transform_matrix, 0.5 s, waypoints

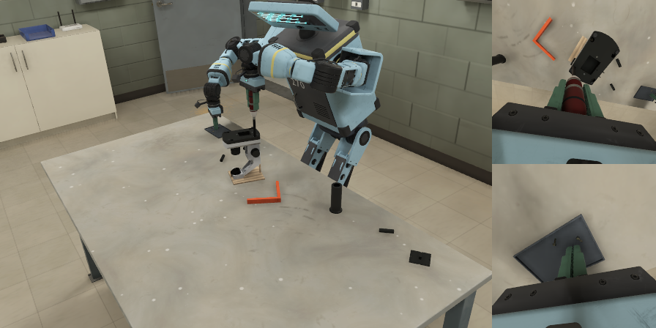R 347 -449 15, 0 0 -100, -29 -96 0, 2. L 468 114 335, 0 -1 -100, 0 -100 1, 31. Base. Camera 1374 1518 983, -46 -75 -48, -83 55 -6
right matrix: 0.958 -0.287 0.003 0.347 -0.287 -0.958 0.003 -0.449 0.001 -0.004 -1.000 0.015; gripper: 0.002
left matrix: 1.000 0.000 0.001 0.468 0.000 -1.000 -0.007 0.114 0.001 0.007 -1.000 0.335; gripper: 0.031
base: 0.000 0.000 0.000

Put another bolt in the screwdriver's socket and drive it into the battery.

right matrix: 0.958 -0.286 0.004 0.348 -0.286 -0.958 0.004 -0.449 0.002 -0.005 -1.000 0.015; gripper: 0.003
left matrix: 1.000 -0.001 0.000 0.468 -0.001 -1.000 -0.006 0.114 0.000 0.006 -1.000 0.329; gripper: 0.021
